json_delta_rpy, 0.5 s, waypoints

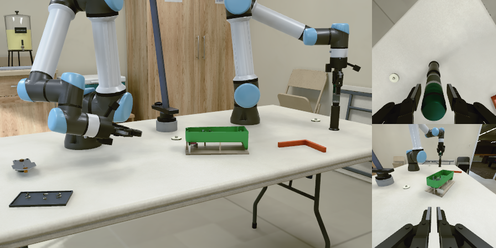R 372 -330 106, -6 96 -27, 100 6 1, 10. L 409 671 188, 1 2 -100, 77 -64 -1, 50. Camera 1699 -909 452, -84 50 -21, 51 86 0

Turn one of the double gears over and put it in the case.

{"right": {"position": {"x": -65.6, "y": 91.2, "z": -11.4}, "rotation": {"roll": -21.6, "pitch": 1.2, "yaw": 36.2}, "grip": 0.30}, "left": {"position": {"x": -1.1, "y": -1.1, "z": 61.6}, "rotation": {"roll": -0.1, "pitch": -0.1, "yaw": 0.0}}}
